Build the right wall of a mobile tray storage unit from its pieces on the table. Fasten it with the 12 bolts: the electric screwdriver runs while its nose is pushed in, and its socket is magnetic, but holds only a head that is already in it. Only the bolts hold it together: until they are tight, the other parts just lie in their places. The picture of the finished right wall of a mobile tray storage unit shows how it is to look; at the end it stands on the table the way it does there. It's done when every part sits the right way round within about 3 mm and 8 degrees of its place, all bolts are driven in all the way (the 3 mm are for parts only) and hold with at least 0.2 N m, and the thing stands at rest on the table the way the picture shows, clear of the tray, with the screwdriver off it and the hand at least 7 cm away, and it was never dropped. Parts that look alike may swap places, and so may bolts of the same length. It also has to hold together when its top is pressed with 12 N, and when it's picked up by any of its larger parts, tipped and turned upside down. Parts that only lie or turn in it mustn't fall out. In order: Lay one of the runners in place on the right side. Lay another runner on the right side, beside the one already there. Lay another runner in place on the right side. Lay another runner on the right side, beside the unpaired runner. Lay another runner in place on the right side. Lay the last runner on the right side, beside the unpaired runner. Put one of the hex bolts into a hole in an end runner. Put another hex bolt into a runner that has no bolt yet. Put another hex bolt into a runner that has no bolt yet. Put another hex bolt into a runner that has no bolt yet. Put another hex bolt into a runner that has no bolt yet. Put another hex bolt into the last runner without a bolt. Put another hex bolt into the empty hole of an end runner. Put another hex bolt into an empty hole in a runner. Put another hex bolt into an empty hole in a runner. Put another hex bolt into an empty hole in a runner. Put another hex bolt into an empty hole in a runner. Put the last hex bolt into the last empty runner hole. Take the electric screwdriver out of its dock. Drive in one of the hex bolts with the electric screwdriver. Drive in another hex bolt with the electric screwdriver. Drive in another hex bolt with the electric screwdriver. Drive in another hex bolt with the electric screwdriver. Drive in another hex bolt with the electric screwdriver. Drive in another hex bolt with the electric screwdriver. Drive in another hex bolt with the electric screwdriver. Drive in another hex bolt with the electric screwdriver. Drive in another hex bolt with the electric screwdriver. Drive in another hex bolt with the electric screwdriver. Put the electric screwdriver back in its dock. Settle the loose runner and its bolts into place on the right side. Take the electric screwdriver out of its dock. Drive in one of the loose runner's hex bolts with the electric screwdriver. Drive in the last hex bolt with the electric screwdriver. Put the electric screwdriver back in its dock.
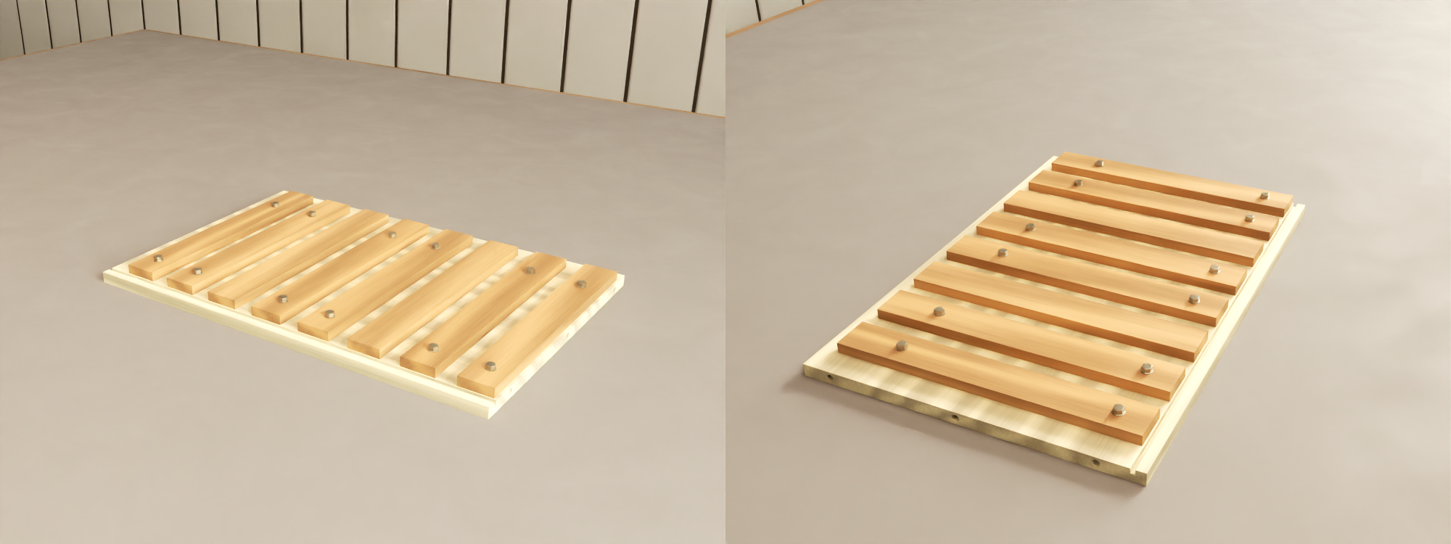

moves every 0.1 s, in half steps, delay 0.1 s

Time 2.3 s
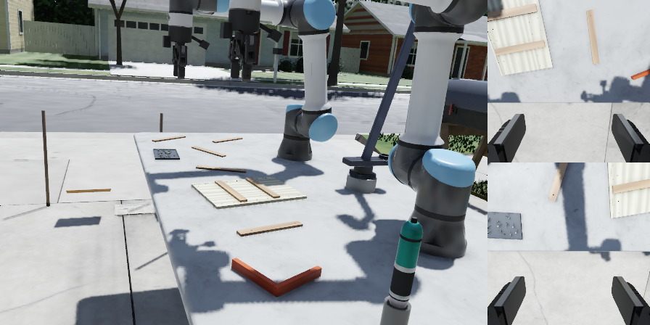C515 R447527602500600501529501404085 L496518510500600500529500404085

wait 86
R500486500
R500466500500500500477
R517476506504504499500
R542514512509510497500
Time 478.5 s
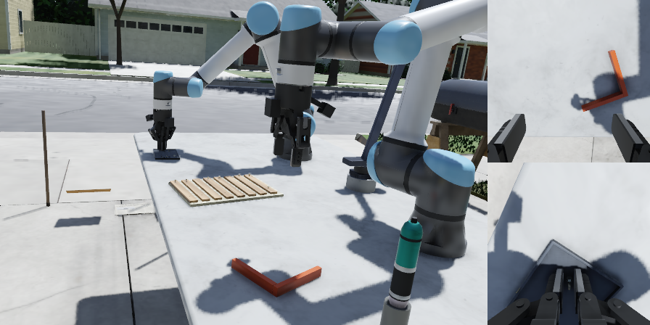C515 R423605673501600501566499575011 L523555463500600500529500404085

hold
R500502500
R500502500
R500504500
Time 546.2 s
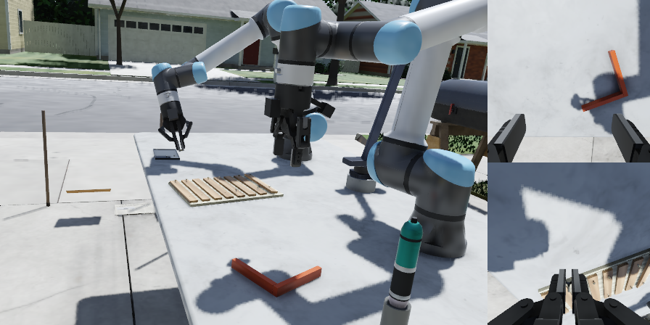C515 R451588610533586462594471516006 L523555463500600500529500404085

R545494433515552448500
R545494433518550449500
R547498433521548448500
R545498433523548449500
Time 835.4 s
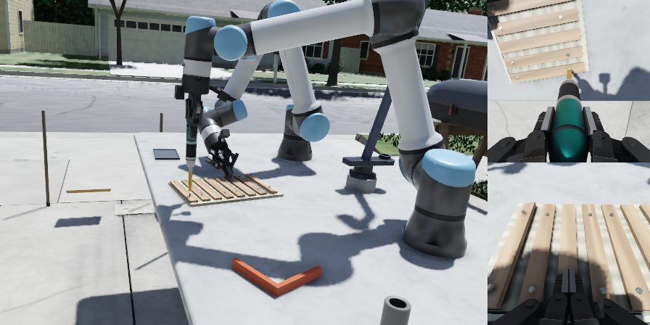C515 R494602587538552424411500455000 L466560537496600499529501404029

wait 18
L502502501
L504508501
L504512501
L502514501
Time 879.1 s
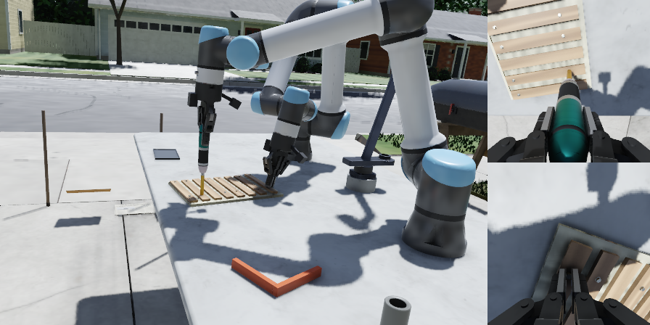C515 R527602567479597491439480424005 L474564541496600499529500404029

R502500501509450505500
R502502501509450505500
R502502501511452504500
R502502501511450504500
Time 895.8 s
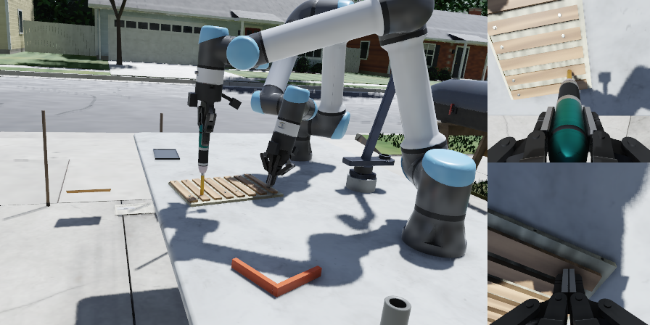C515 R527601567480597491576510436000 L474564541496600499529500404029

hold
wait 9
R499504502500494500500
R500504500502484501500
R500504500506478502500
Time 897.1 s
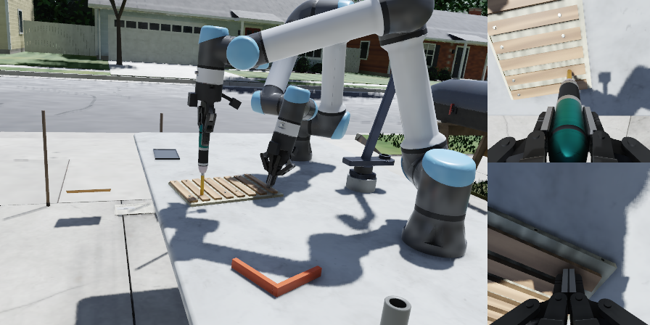C515 R527601567479597491578511438000 L474564541496600499529500404029

R500504500506478502500
R499504502506478502500
R499504502506478502500
R499504502504482501500
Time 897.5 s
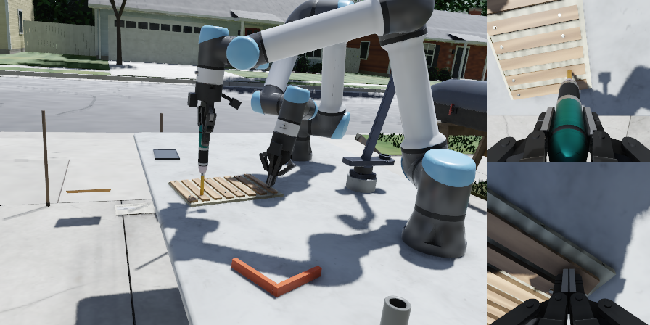C515 R527601567480597491586514452000 L474564541496600499529500404029

hold
hold
hold
hold
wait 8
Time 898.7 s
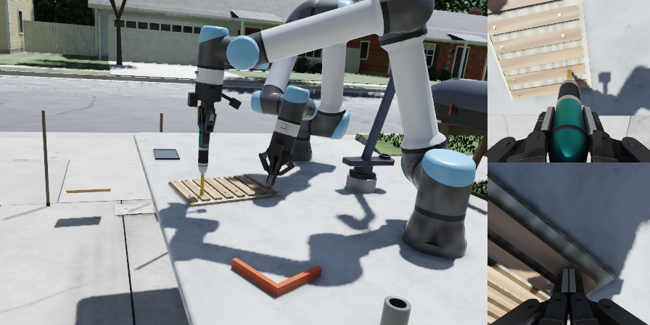C515 R527601567480598491590515459000 L474564541496600499529500404029

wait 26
R500502500
R500500500500500500514
hold
R499502502500500500509
hold
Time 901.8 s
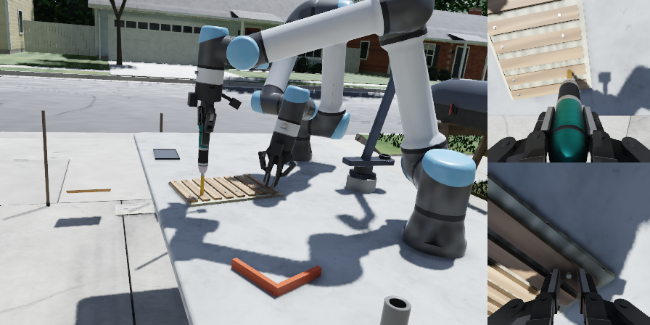C515 R527601567480598491590515459020 L474564541496600499529500404029

hold
hold
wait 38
R499502497
R499504497
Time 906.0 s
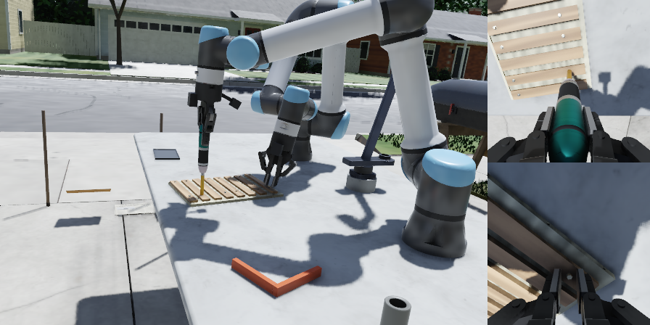C515 R527601567480598491590515459016 L474564541496600499529500404029

R500504500
R500504500
hold
R498502499
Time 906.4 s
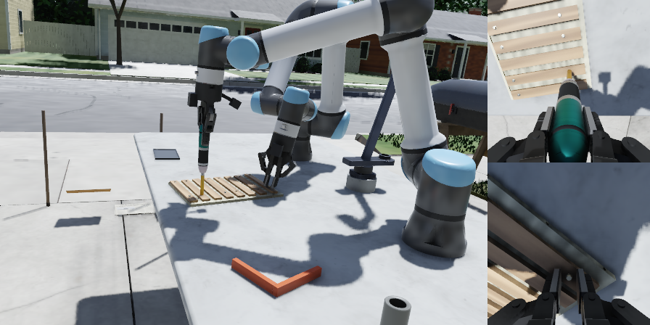C515 R527602567480598491590515459016 L474564541496600499529500404029

R498502499
hold
R500502500
hold
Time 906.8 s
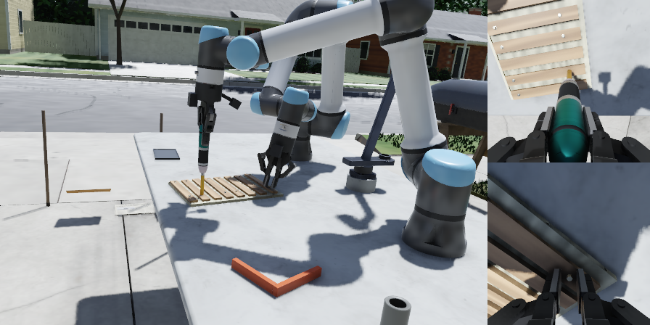C515 R527602567480598491590515459016 L474564541496600499529500404029

R500502500
hold
hold
hold
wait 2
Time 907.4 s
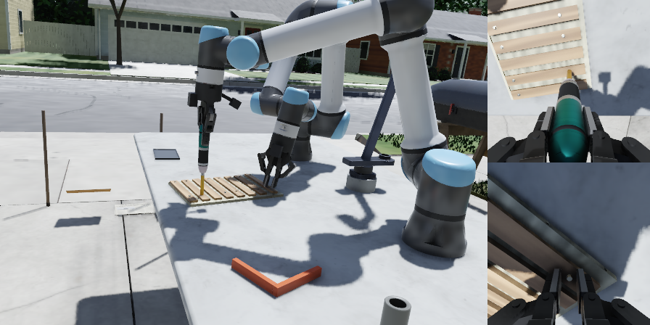C515 R527602567480598491590515459016 L474564541496600499529500404029

hold
hold
hold
hold
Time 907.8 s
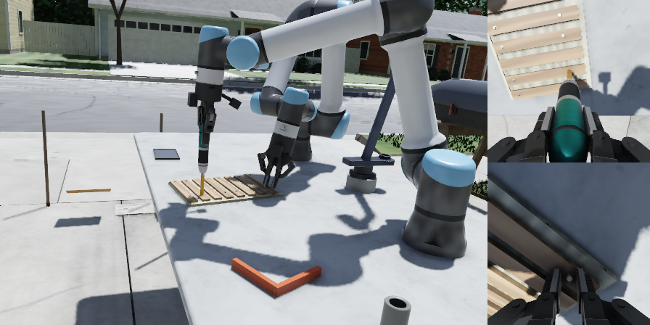C515 R527602567480598491590515459016 L474564541496600499529500404029

hold
hold
hold
hold
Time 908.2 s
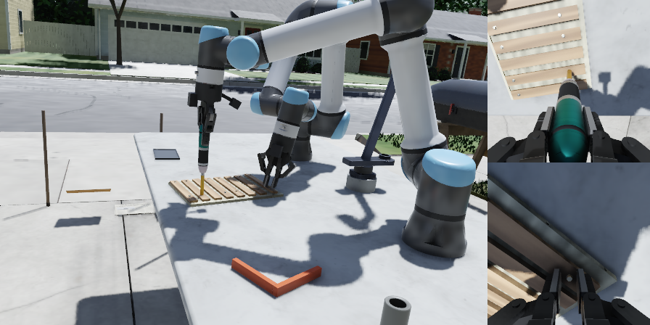C515 R527602567480598491590515459016 L474564541496600499529500404029

hold
hold
hold
hold
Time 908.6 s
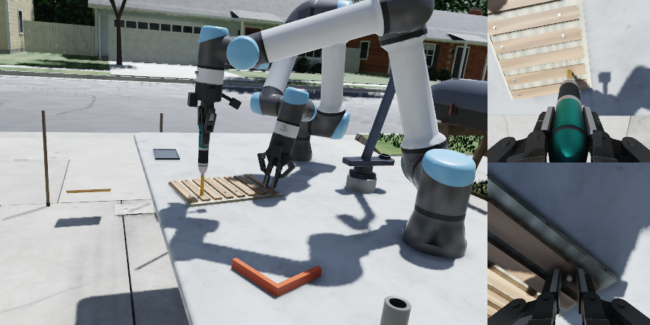C515 R527602567480598491590515459016 L474564541496600499529500404029

hold
hold
hold
hold
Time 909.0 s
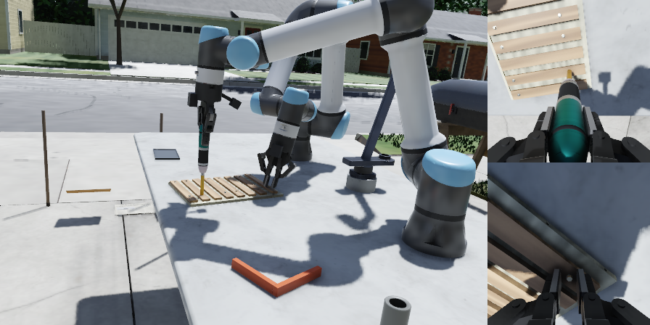C515 R527602567480598491590515459016 L474564541496600499529500404029

hold
hold
hold
hold
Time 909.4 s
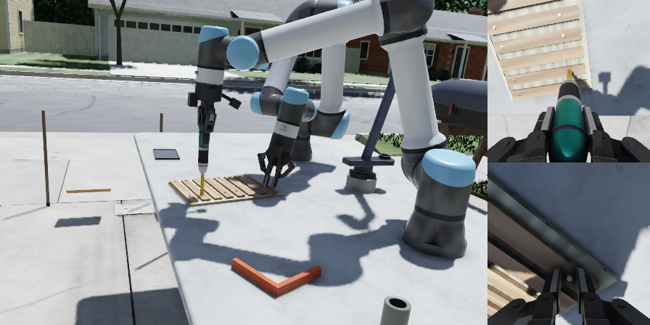C515 R527602567480598491590515459016 L474564541496600499529500404029

hold
hold
hold
hold
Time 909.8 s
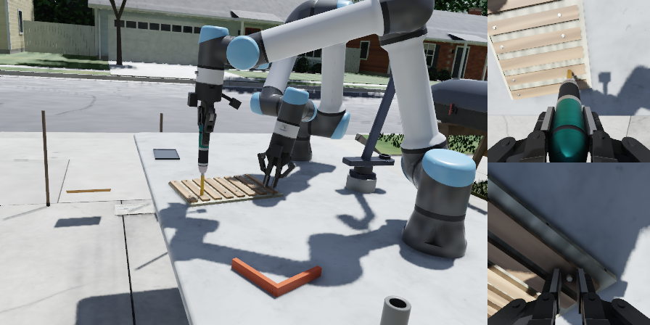C515 R527602567480598491590515459016 L474564541496600499529500404029

hold
hold
hold
hold
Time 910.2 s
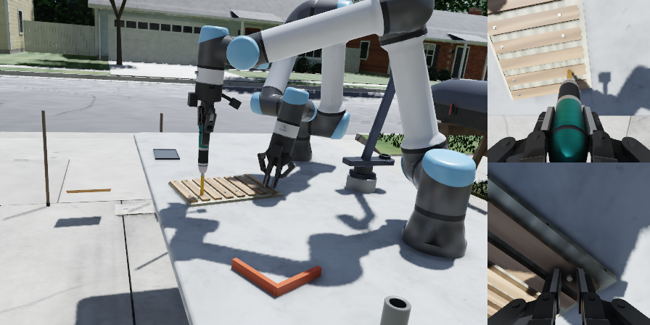C515 R527602567480598491590515459016 L474564541496600499529500404029

hold
hold
hold
R500502500500500500484
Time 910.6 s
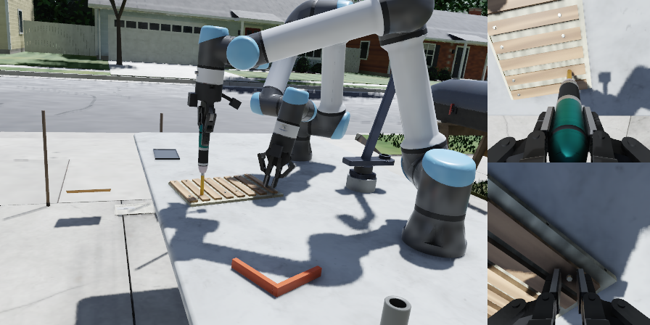C515 R527602567480598491590515459016 L474564541496600499529500404029

hold
hold
hold
hold
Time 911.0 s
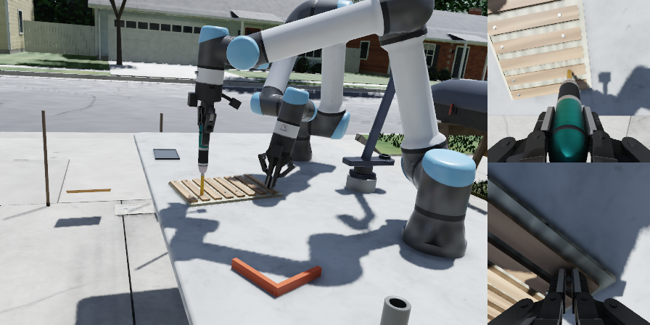C515 R527602567480598491590515459006 L474564541496600499529500404029

hold
hold
hold
hold
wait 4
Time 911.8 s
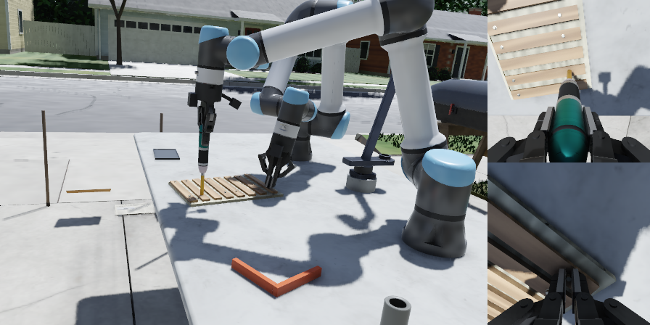C515 R527602567480598491590515459006 L474564541496600499529500404029

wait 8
R498502499502496501500
R498502499504484501500
R498502499505476504500
R498502499505474504500
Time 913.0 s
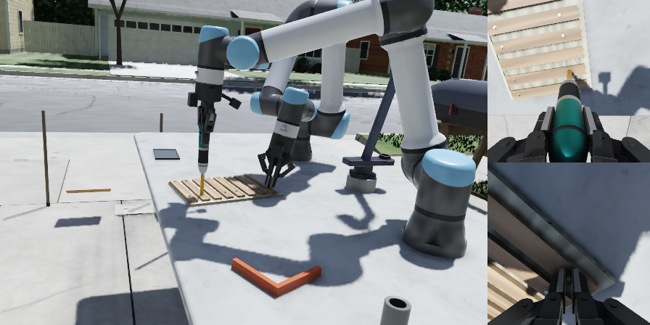C515 R527602566480598491593516466006 L474564541496600499529500404029

R498502499507472504500
R498502499507472504500
R497502501505472504500
R497500501505472504500
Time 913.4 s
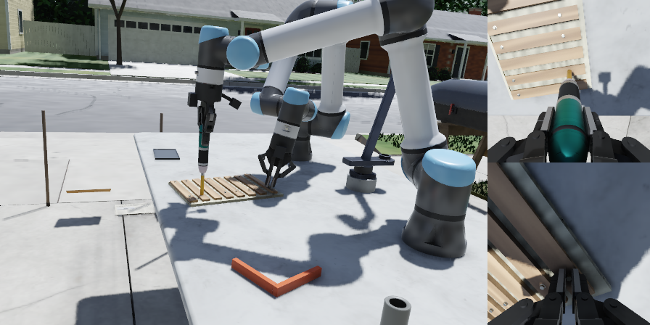C515 R527602566480598491597519486006 L474564541496600499529500404029

R497500501505472504500
R497500501507472504500
R497500501505476504500
hold
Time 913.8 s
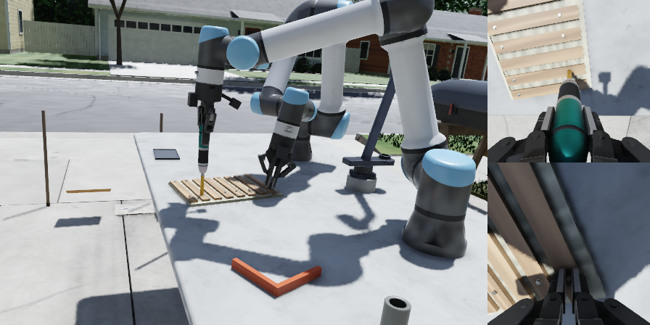C515 R527602566480598491598520506006 L474564541496600499529501404029

hold
hold
hold
hold
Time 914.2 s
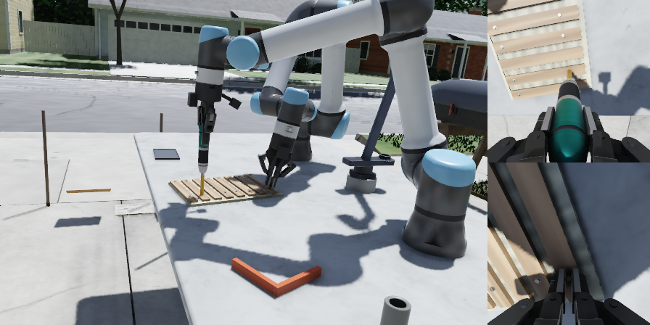C515 R527602566480598491597521509006 L474564541496600499529501404029

hold
hold
hold
hold
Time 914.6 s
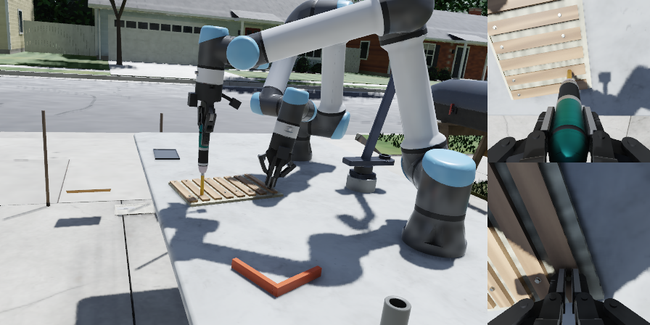C515 R527602566480598491597521509006 L474564541496600499529501404029

hold
hold
hold
hold
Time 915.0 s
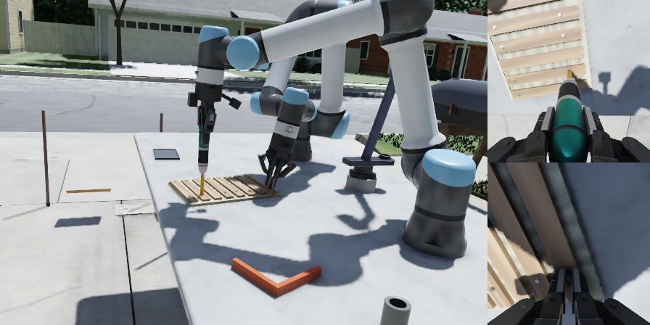C515 R527602566480598491597521509006 L474564541496600499529501404029

R497500501503490503500
R497500501505480504500
R497500501505474504500
R499500502505472504500
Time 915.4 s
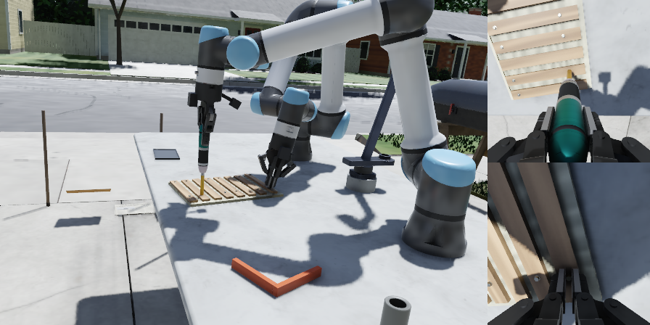C515 R527602566480598491596522519006 L474564541496600499529501404029

R497500501507472504500
R497500501507472504500
R497498501507472504500
R497498501507472504500
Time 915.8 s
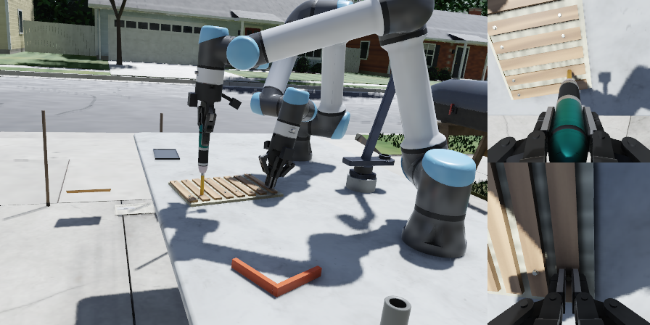C515 R527602566480598491589522539006 L474564541496600499529501404029

R498498499505472504500
R498498499505474504500
R498498499503482503500
hold
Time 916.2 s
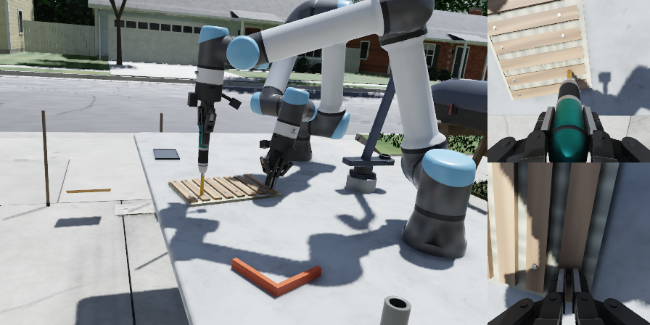C515 R527602567480598491580522556006 L474564541496600499529501404029

hold
hold
hold
hold
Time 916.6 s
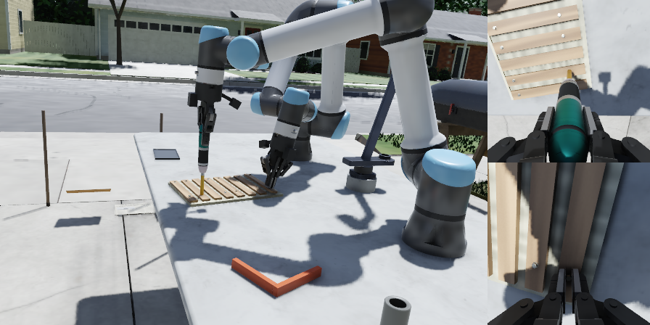C515 R527602567480597491579522558006 L474564541496600499529501404029

hold
hold
hold
hold
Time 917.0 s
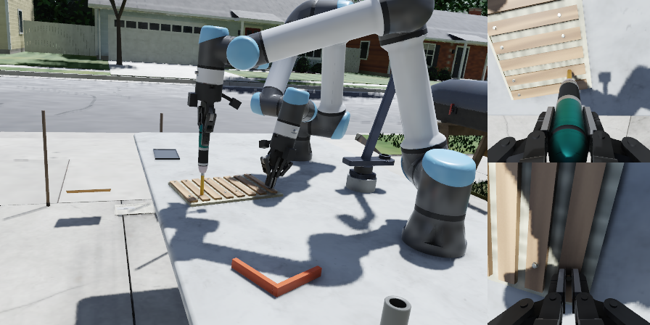C515 R527602567480597491579522558006 L474564541496600499529501404029

hold
hold
hold
hold
